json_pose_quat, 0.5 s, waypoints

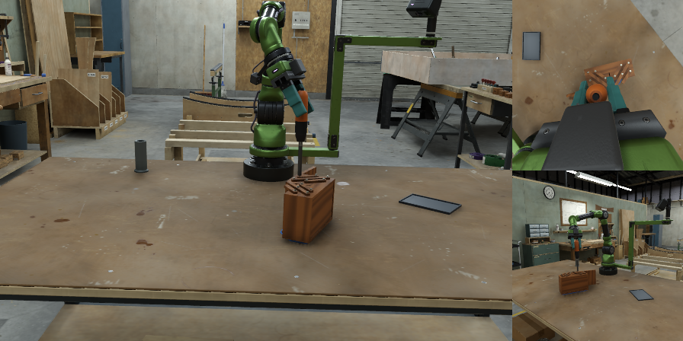R 438 72 289, 27 46 -84, 89 -46 3, 34. Camera 1688 -30 473, -97 -1 -26, -1 100 3
{"arm": {"position": [0.438, 0.072, 0.289], "rotation": [0.132, -0.819, -0.500, -0.248], "gripper": 0.034}}

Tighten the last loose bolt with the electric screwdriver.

{"arm": {"position": [0.438, 0.072, 0.282], "rotation": [0.131, -0.820, -0.501, -0.243], "gripper": 0.000}}
